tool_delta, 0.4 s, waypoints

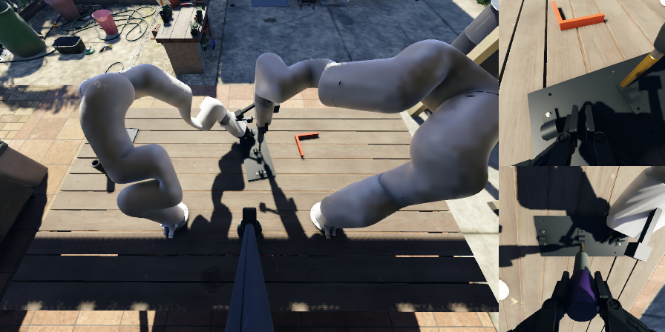R 51 575 486, -2 100 1, -21 -1 98, 34. L 1 752 571, 73 67 -13, -18 0 -98, 10. Camera 788, 0 89 46, 100 0 0

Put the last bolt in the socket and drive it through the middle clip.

R499498506501500500466 L497503507500500500499
